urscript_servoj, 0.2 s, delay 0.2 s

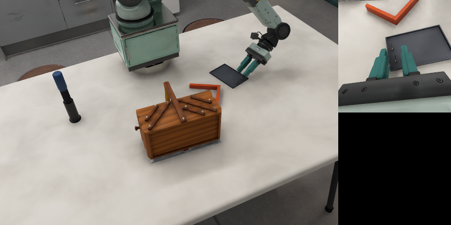R joints -64 81 -3 59 -28 87 -26, 315 323 43, 15 -80 -58, -98 -19 1, 28. Camera 1240 -337 920, -67 22 -70, 39 92 -8
servoj([-1.1126, 1.4220, -0.0571, 1.0279, -0.4841, 1.5221, -0.4479])
rq_move(179)

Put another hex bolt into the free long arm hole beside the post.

servoj([-1.1030, 1.4672, -0.0552, 0.9659, -0.4732, 1.5421, -0.4452])
rq_move(227)
